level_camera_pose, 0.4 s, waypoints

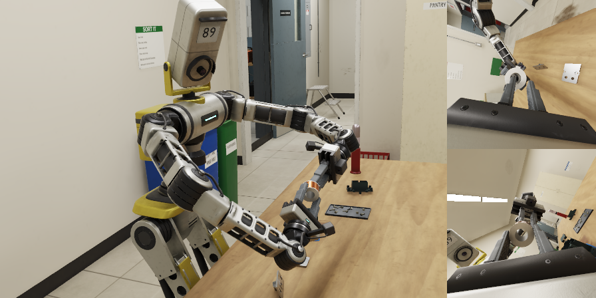R 210 449 1201, 38 -42 82, 60 79 12, 48. L 233 440 1254, -59 40 -70, 18 91 38, 24. Base. Camera 667, -1 25 97, 100 6 0
R552612550538458582560579512048 L558610563441540430518591538024 B500500500

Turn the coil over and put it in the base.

R552612550538458582560579512036 L556612565456530415513595527024
